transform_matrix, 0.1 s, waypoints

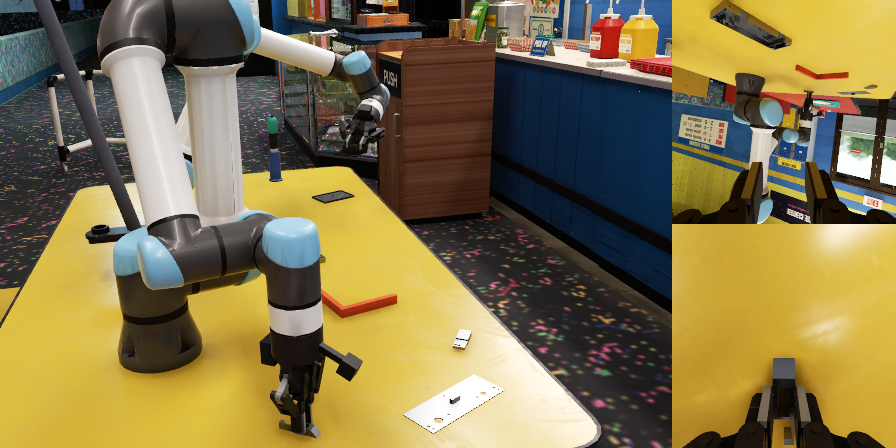R 275 -720 30, 0 0 -100, -60 -80 0, 14. L 584 199 233, -45 -84 -30, 89 -43 -13, 30. Camera 168 -1567 618, 19 93 -32, 98 -21 -3
right matrix: 0.801 -0.599 0.000 0.275 -0.599 -0.801 -0.001 -0.720 0.001 0.001 -1.000 0.030; gripper: 0.014
left matrix: 0.017 0.891 -0.454 0.584 0.325 -0.435 -0.840 0.199 -0.946 -0.133 -0.297 0.233; gripper: 0.030

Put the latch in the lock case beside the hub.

right matrix: 0.801 -0.599 0.001 0.276 -0.599 -0.801 -0.002 -0.720 0.002 0.001 -1.000 0.029; gripper: 0.000
left matrix: 0.031 0.890 -0.454 0.584 0.326 -0.438 -0.838 0.198 -0.945 -0.122 -0.304 0.233
